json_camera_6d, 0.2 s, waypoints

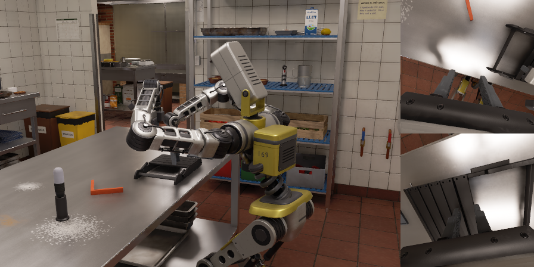R -115 128 1936, 7 91 41, -36 41 -84, 28. L -188 22 1642, 1 97 23, 29 -23 93, 50. Base. Camera 653, -1 -97 -24
{"right": {"position": [-0.115, 0.128, 1.936], "rotation": [0.930, 0.085, -0.359, -0.361, 0.407, -0.839], "gripper": 0.028}, "left": {"position": [-0.188, 0.022, 1.642], "rotation": [-0.958, -0.061, 0.282, 0.288, -0.226, 0.930], "gripper": 0.050}, "base": [0.000, 0.000, 0.000]}

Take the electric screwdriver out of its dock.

{"right": {"position": [-0.142, 0.117, 1.944], "rotation": [0.929, 0.082, -0.360, -0.364, 0.367, -0.856], "gripper": 0.023}, "left": {"position": [-0.188, 0.022, 1.642], "rotation": [-0.958, -0.061, 0.282, 0.288, -0.226, 0.930], "gripper": 0.050}, "base": [0.000, 0.000, 0.000]}
